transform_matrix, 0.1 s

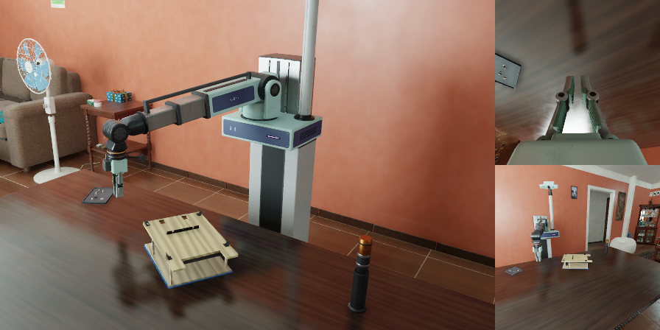R 700 -177 110, 1 -2 -100, 40 92 -2, 11. Base. Camera 1731 1055 792, -78 -52 -35, -56 83 3
matrix: -0.918 0.396 0.014 0.700 0.396 0.918 -0.024 -0.177 -0.022 -0.016 -1.000 0.110; gripper: 0.011
base: 0.000 0.000 0.000

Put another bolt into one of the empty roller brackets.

matrix: -0.970 0.243 0.008 0.679 0.243 0.970 -0.019 -0.240 -0.012 -0.016 -1.000 0.093
